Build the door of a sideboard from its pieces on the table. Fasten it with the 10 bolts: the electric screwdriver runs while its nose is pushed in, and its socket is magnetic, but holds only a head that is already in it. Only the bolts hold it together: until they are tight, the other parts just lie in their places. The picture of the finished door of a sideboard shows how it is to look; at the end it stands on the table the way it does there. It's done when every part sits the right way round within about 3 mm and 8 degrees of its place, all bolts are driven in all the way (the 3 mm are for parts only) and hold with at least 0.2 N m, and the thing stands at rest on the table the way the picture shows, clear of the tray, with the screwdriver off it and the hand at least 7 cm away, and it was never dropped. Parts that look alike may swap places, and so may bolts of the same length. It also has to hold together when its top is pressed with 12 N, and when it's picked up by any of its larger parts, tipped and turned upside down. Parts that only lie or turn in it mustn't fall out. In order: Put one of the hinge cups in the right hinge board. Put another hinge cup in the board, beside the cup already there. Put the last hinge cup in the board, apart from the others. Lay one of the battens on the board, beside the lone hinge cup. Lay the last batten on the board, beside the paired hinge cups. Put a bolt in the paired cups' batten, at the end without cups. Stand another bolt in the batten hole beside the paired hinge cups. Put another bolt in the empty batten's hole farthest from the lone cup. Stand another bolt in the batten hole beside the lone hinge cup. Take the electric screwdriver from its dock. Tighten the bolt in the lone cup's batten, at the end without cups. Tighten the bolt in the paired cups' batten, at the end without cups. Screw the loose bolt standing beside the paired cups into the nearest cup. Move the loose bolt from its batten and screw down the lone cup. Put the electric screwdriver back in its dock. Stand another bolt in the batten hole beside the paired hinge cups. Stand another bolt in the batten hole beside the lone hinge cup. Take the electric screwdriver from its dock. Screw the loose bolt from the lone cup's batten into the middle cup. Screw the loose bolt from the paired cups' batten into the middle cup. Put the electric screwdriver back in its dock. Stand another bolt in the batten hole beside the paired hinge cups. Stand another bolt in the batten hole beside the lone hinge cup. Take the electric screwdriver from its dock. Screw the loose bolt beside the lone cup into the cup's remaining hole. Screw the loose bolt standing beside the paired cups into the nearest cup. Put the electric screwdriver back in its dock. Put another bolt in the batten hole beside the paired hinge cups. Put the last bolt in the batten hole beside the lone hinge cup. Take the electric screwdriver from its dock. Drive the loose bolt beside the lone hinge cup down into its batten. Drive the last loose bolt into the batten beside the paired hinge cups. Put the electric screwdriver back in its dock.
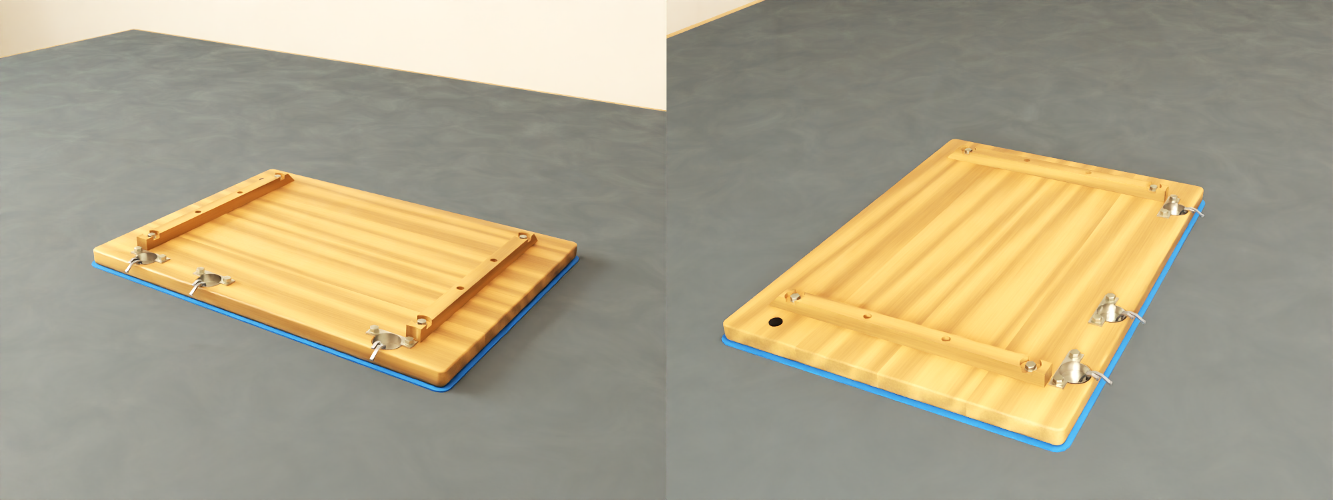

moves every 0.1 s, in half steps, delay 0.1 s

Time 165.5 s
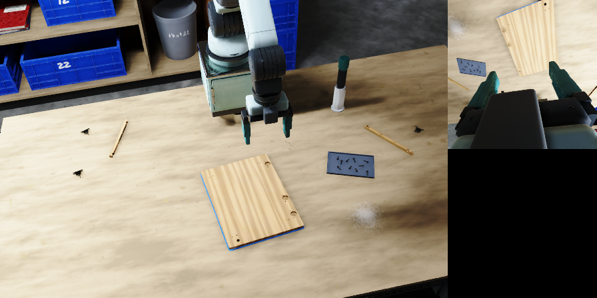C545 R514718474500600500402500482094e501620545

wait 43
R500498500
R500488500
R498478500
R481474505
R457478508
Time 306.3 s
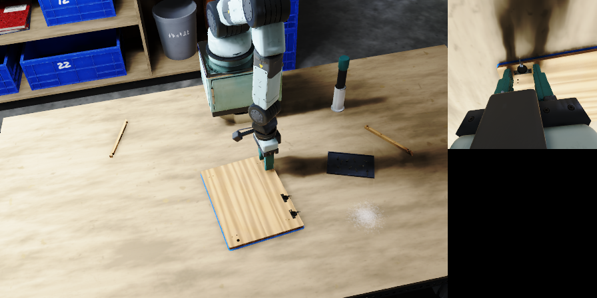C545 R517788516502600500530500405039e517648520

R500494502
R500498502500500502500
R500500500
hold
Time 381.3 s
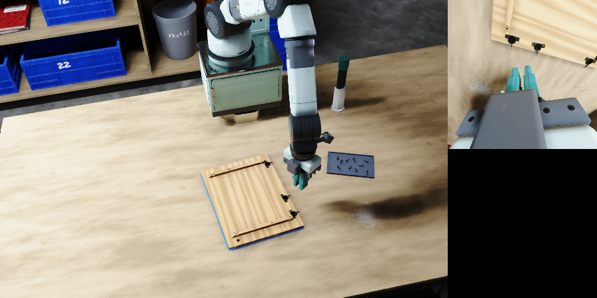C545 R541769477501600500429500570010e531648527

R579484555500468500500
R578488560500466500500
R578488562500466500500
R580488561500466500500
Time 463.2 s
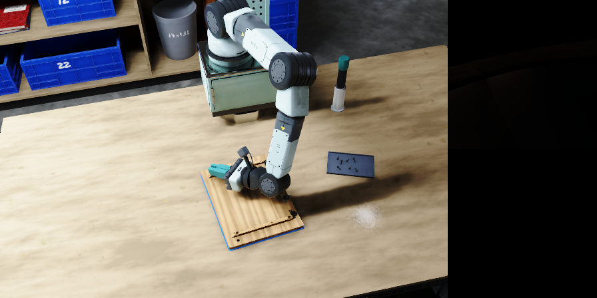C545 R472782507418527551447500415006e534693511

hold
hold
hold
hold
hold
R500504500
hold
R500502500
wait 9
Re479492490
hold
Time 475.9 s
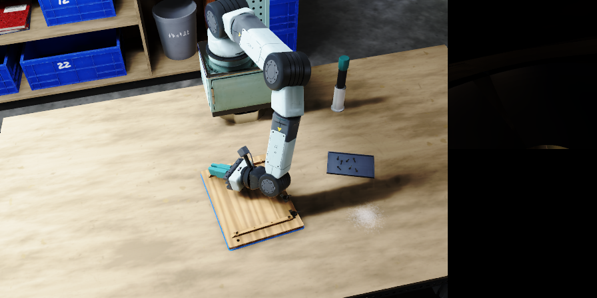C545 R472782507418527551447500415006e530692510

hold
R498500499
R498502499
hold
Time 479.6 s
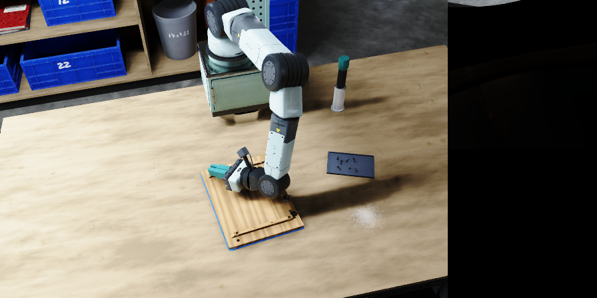C545 R472782507418527551447500415006e528692509

hold
hold
hold
hold
hold
hold
hold
R501502498
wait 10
R502502500
R504502499
hold
hold
hold
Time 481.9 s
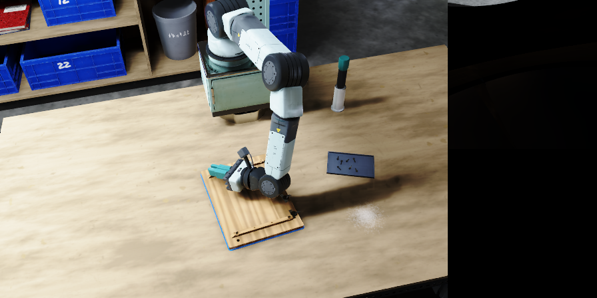C545 R472782507418527551447500415006e528692509

hold
hold
hold
hold
hold
hold
hold
R500502502
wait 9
R501502498
hold
hold
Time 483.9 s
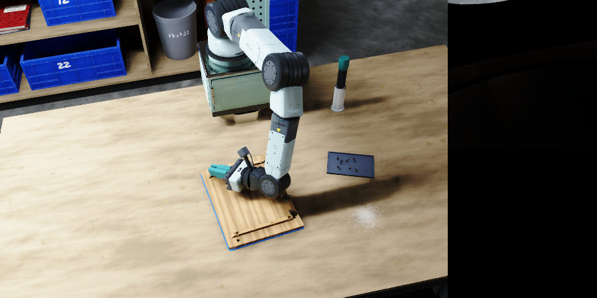C545 R472782507418527551447500415006e529692509

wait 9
R501502498
hold
hold
hold
hold
hold
Re493496497
hold
hold
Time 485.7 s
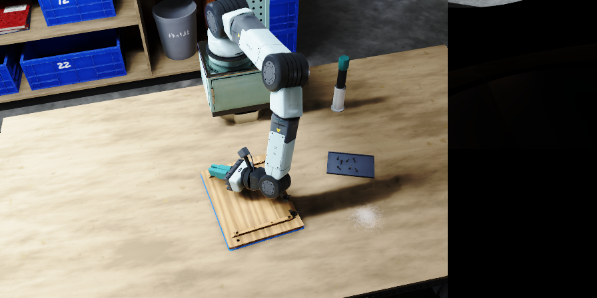C545 R472782507418527551447500415006e528692509

hold
R501502498
hold
hold
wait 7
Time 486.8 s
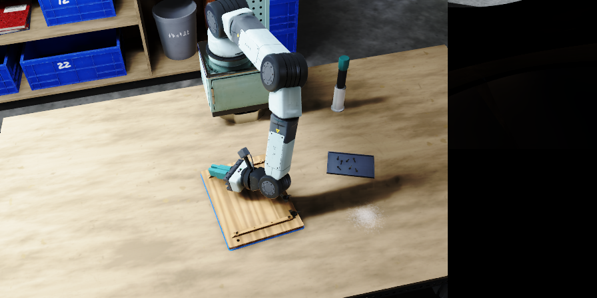C545 R472782507418527551447500415006e528692509

hold
R501500498
hold
R502502500
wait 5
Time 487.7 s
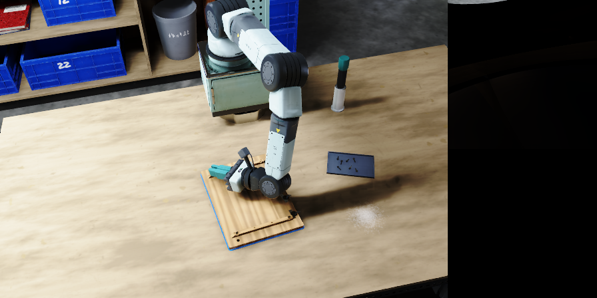C545 R473782506418527551447499415006e528692509

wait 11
R500502502
hold
R501500504
R501502504
hold
hold
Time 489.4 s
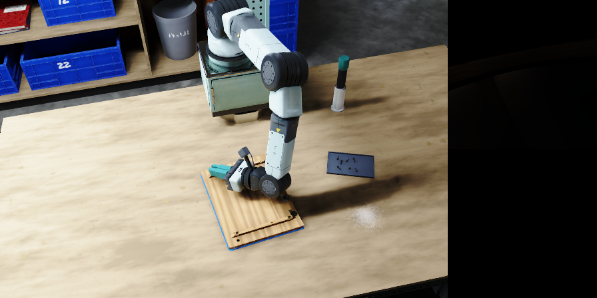C545 R473782507418527551447499415006e528692509

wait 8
R500502502
hold
hold
hold
hold
hold
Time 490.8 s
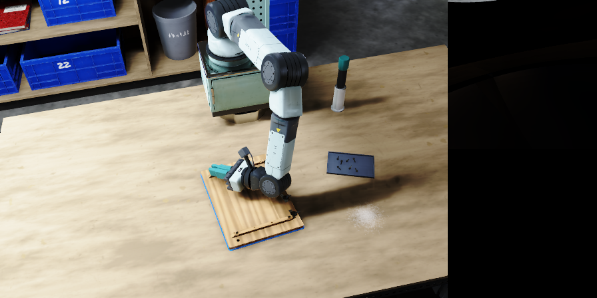C545 R473782507418527551447499415006e528692509

hold
hold
hold
hold
R501502504
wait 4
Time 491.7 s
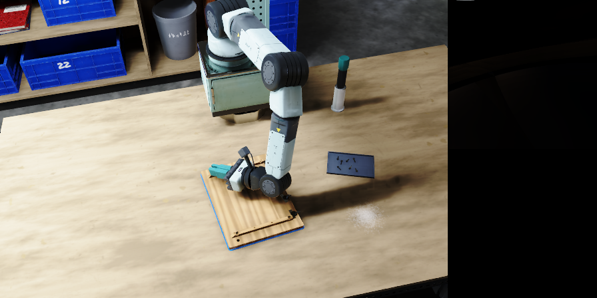C545 R473782507418527550447499415006e528691509

hold
hold
hold
hold
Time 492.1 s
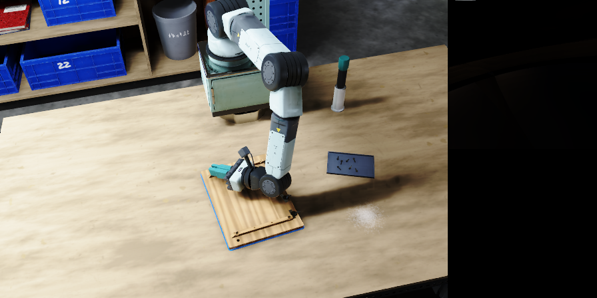C545 R473782507418527550447499415006e528691509

hold
hold
R501502504
hold
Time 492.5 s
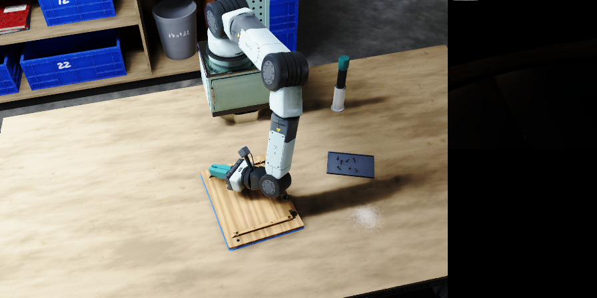C545 R473782507418527551447499415006e528691509

hold
hold
hold
R502502501
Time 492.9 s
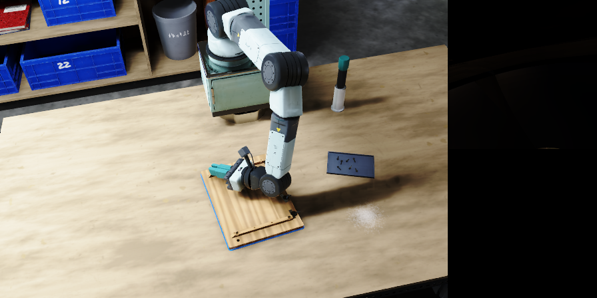C545 R473782507418527551447499415006e528691509

hold
hold
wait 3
R501502504
hold
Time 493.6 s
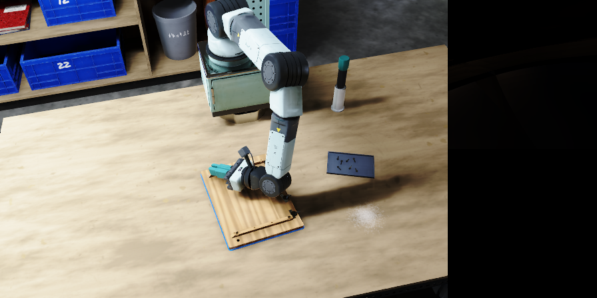C545 R473782507418527551447499415006e528691509

hold
hold
hold
hold
hold
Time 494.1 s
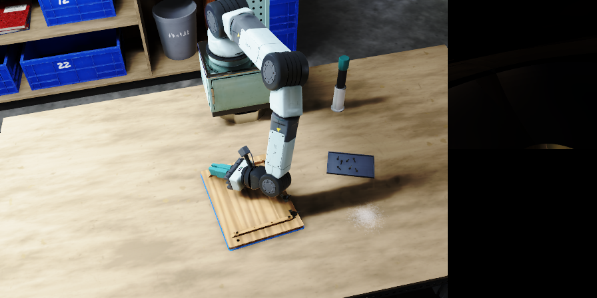C545 R473782507418527551447499415006e528691509

hold
hold
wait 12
R499502502
hold
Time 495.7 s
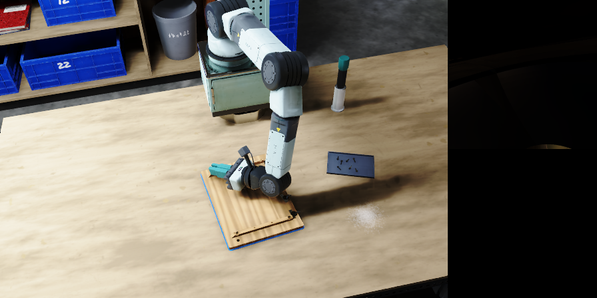C545 R473782507418527551447499415006e528691509

hold
hold
hold
hold
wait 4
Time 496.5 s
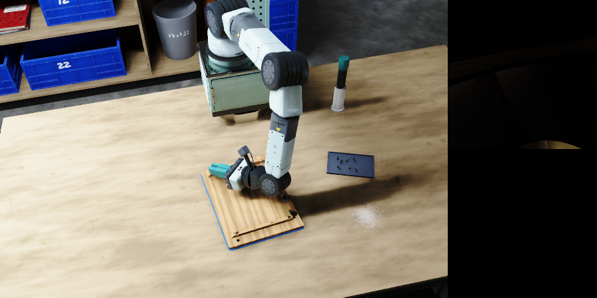C545 R473782508418527551447500415006e528691509

R498504500
R498502500
hold
R498502500
hold
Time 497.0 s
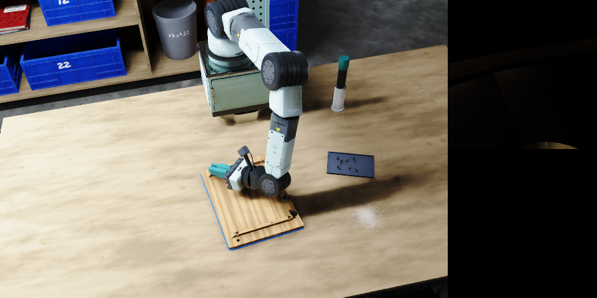C545 R472782508418528551447500415006e528691509

hold
hold
hold
hold
